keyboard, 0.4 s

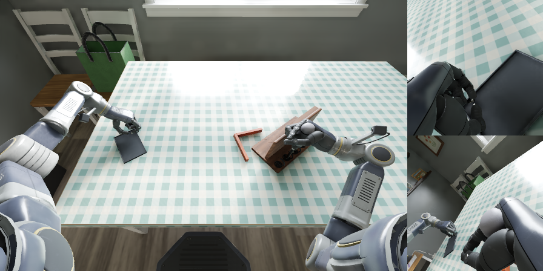R 250 414 314, -99 8 -15, -15 -1 99, 0, tips 16 21 124, 21 27 114, 6 39 74, -10 38 73, -22 37 72. L -317 587 450, 6 98 -17, -98 2 -22, 3, tips 17 -34 106, 18 -60 108, 7 -44 74, -10 -40 66, -21 -39 60. Base. Head 0 53. Camera 598, 0 80 60, 100 0 0

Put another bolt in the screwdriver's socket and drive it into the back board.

L> x1
